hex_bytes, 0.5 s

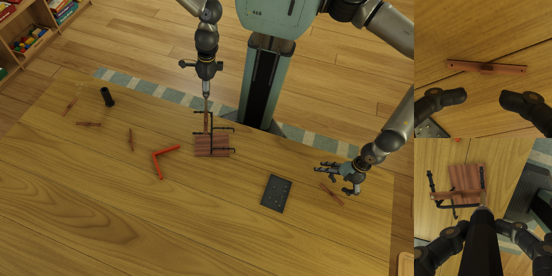R -3 821 740, -1 100 0, 1 0 100, 21, tips 0 -21 144, 23 77 145, 0 18 145, -23 78 145. L 527 1077 454, -15 98 -9, 63 3 -78, 31, tips 0 25 129, 23 -103 129, 0 -24 131, -23 -102 129. Base. Camera 1143, 0 85 53, 100 0 0

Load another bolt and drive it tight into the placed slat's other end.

802804825800800800F30800800800800800800800800800800800800800800800800800800BFA800800800800800800800800800800800800800800800
